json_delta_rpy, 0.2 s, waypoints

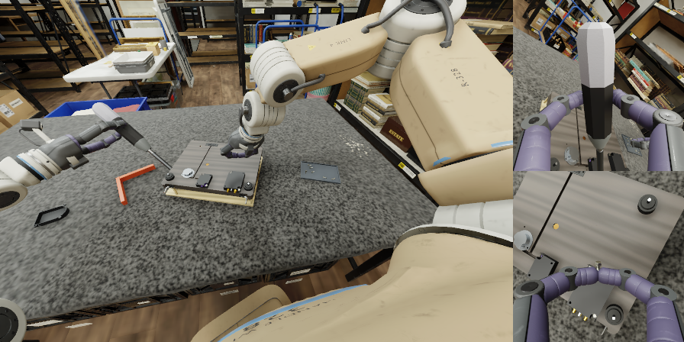R 495 -190 895, 50 8 -86, -21 -96 -21, 0, tips 0 -7 130, 0 6 131. L 623 79 1010, 54 -84 -4, -56 -39 73, 25, tips 0 21 145, 0 -21 146. Base. Head -29 46. Camera 106 -40 1255, 61 -34 -72, -49 -87 0

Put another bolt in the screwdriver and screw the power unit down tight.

{"right": {"position": {"x": 4.0, "y": 65.3, "z": 1.3}, "rotation": {"roll": -4.6, "pitch": -6.2, "yaw": 18.1}, "thumb": {"thumb_x": 0.0, "thumb_y": 3.0, "thumb_z": -2.0}, "index": {"index_x": 0.0, "index_y": -4.5, "index_z": -3.2}}, "left": {"position": {"x": -0.3, "y": -0.3, "z": 0.9}, "rotation": {"roll": 0.3, "pitch": 0.0, "yaw": -0.3}, "grip": 0.08, "thumb": {"thumb_x": 0.0, "thumb_y": -29.0, "thumb_z": -14.5}, "index": {"index_x": 0.0, "index_y": 44.2, "index_z": -26.1}}}
